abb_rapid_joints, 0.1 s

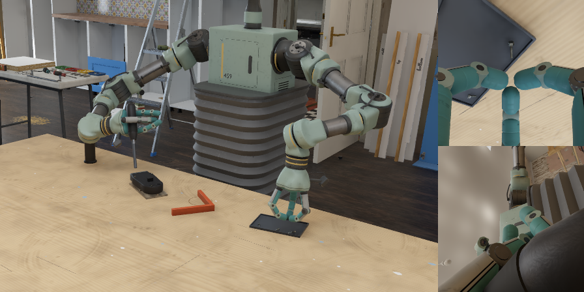R joints 50 44 -70 78 -42 104 -76, 411 -120 220, -40 88 25, -86 -26 -44, 25, tips 0 27 135, 12 12 155, -15 8 155. L joints 49 66 -60 95 -136 91 81, 476 447 43, 14 -1 -99, 15 99 1, 8, tips 0 12 132, 10 -6 132, -10 -6 133. Torso joints 356. Base. Camera 1760 1157 689, -77 -57 -29, -60 80 3
T_ROB_R: MoveAbsJ [49.8,43.8,-70.2,78.1,-42.0,103.8,-75.8], vmax, fine, tool0;
T_ROB_R: g_MoveTo 25.2;
T_ROB_R: Set_thumb [0.0,27.1,134.7];
T_ROB_R: Set_index [12.5,12.1,155.1];
T_ROB_R: Set_middle [-15.2,8.2,155.2];
T_ROB_L: MoveAbsJ [49.2,66.2,-60.0,95.1,-136.1,90.6,80.8], vmax, fine, tool0;
T_ROB_L: g_MoveTo 8.1;
T_ROB_L: Set_thumb [0.0,12.2,132.2];
T_ROB_L: Set_index [10.3,-5.9,132.4];
T_ROB_L: Set_middle [-10.4,-6.2,132.6];
Set_torso [356.3];
Set_base [0.0,0.0,0.0];

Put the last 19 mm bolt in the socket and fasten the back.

T_ROB_R: MoveAbsJ [50.0,43.9,-70.2,78.3,-42.1,103.5,-75.6], vmax, fine, tool0;
T_ROB_R: g_MoveTo 27.2;
T_ROB_R: Set_thumb [4.0,35.2,127.7];
T_ROB_R: Set_index [12.0,8.5,154.6];
T_ROB_R: Set_middle [-13.6,4.6,154.4];
T_ROB_L: MoveAbsJ [47.4,65.6,-59.9,93.8,-137.3,89.0,83.8], vmax, fine, tool0;
T_ROB_L: g_MoveTo 8.2;
T_ROB_L: Set_thumb [0.0,12.3,132.3];
T_ROB_L: Set_index [10.3,-6.0,132.3];
T_ROB_L: Set_middle [-10.6,-6.2,131.8];
Set_base [0.0,0.1,0.0];
